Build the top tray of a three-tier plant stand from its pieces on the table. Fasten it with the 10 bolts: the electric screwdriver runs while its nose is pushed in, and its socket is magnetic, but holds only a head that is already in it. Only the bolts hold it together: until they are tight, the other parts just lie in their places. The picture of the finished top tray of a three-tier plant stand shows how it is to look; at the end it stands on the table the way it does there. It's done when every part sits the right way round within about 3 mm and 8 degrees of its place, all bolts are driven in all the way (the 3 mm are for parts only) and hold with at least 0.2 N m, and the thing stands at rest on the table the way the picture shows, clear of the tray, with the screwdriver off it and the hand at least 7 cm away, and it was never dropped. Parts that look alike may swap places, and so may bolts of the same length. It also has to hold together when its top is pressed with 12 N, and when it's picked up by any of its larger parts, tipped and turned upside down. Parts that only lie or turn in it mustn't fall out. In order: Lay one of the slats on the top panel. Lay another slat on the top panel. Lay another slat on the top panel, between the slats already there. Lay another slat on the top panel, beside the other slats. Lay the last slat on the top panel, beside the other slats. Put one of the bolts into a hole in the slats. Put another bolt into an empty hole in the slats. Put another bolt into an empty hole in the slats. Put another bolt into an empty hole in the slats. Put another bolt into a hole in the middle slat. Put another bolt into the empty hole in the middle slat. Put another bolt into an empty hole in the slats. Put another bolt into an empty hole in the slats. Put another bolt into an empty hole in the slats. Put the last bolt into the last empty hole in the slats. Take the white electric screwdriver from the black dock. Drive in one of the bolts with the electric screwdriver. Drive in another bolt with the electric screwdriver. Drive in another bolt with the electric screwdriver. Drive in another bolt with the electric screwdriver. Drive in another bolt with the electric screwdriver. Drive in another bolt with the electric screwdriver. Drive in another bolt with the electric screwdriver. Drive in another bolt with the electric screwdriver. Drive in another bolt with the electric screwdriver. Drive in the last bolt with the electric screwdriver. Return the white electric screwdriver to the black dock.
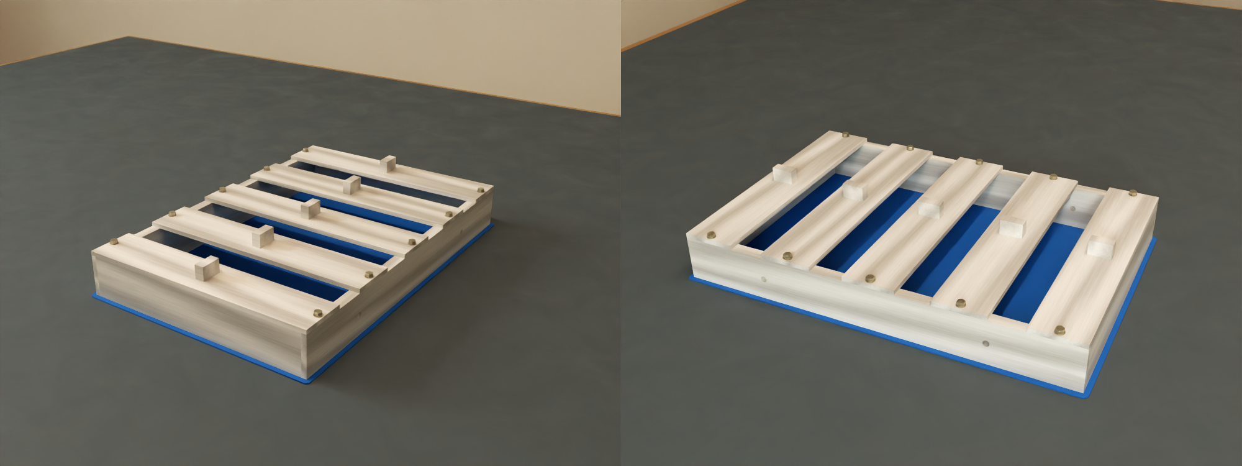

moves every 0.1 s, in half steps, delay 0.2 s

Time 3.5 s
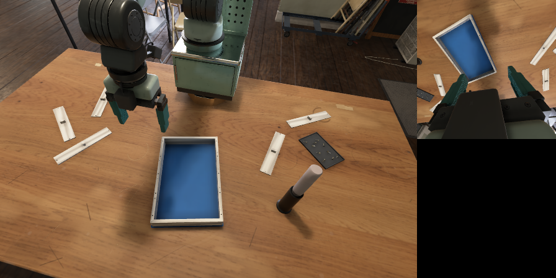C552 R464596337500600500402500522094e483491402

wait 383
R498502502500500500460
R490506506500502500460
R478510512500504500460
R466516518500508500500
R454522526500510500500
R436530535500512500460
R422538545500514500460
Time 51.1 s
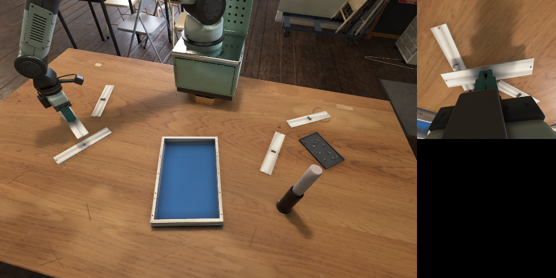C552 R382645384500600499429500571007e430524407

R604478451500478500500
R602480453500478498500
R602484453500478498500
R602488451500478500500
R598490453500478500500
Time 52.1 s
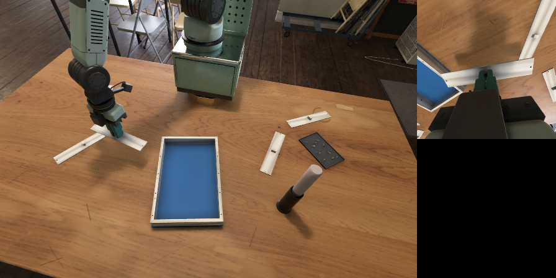C552 R436638359500600500407500536007e458509392

R600506453500478500500
R602506453500478500500
R602506453500478500500
R602508453500478498500
R598510453500478498500
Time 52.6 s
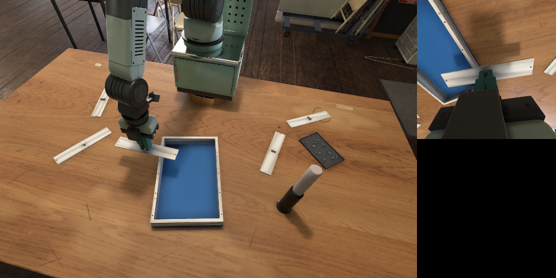C552 R460639348500600500402500519007e475509384

R596508453500478500500
R590508457498480500500
R578512463498484500500
R562516471500488500500
R542522482500492500500
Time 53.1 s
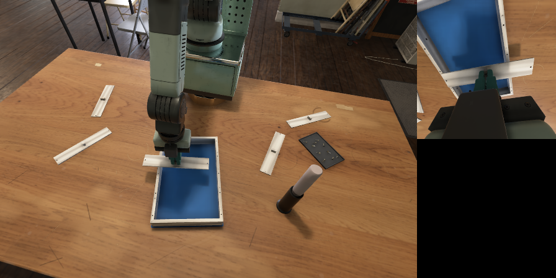C552 R483642338500600499400500502007e489512378

R522526490500494500500
R508524496
R502518498
R500510498
R500504500
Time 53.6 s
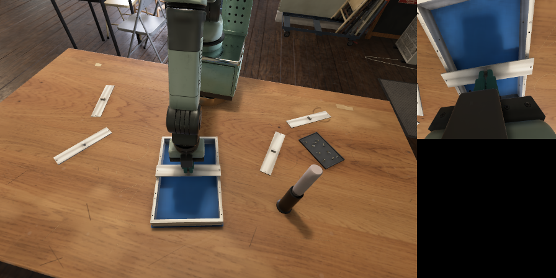C552 R489647335500600500400500497007e493517374

hold
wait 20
R500502500
R498508500
R498512500
R500512500
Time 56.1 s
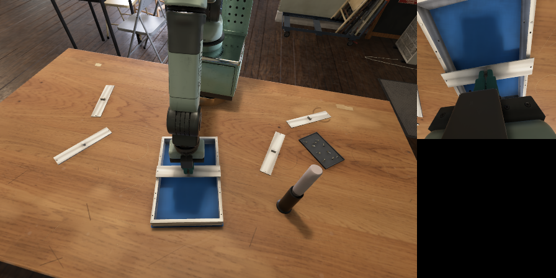C552 R489648335500600500400500497007e492518374

R502510500
R500508500
R500506500
R500506500
hold
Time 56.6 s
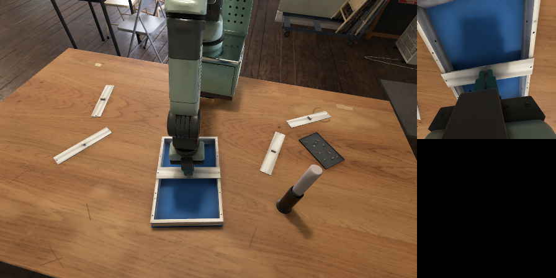C552 R489651335500600500400500497007e492520372

R500504500
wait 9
R500504500500500500517
R500502500
hold
hold
hold
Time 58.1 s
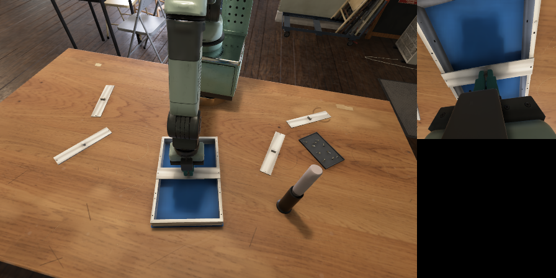C552 R489651335500600500400500497021e492520372

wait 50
R500494500
R500486500
R508478504500496500500
R522470508500492500500
R544466516500482500500
